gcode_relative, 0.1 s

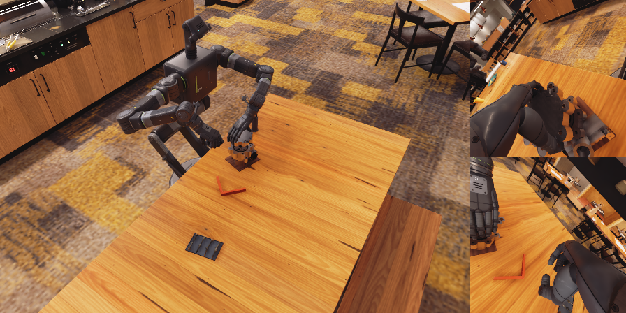R 430 -405 302, 0 0 -100, 94 34 0, 11, tips 17 29 106, 17 65 108, 6 44 74, -10 40 66, -21 39 60. L 423 -142 176, 7 0 -100, 42 91 3, 96, tips 15 7 123, 21 -122 112, 4 -108 125, -12 -114 118, -28 -109 98. Base. Camera 1219 -1384 1383, -41 61 -67, 84 55 -2

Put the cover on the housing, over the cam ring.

T1 G91 G1 X0.0 Y0.0 Z0.0 A0.0 B0.0 C0.0 S10.5
T2 G91 G1 X-0.9 Y0.4 Z-2.8 A0.0 B0.0 C0.0 S92.1
